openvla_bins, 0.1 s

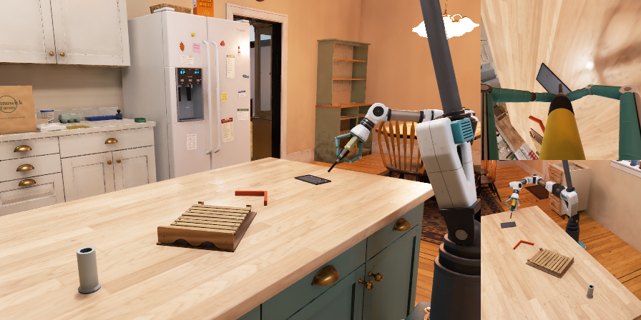R 451 10 1739, -60 78 15, 52 53 -67, 20, tips 0 -17 166, 15 8 166, -14 5 165. Base. Camera 446, -1 -98 -20

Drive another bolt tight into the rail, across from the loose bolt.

129 130 129 140 107 132 8 128 128 128 128 128 128 128 128 129 128 128 128
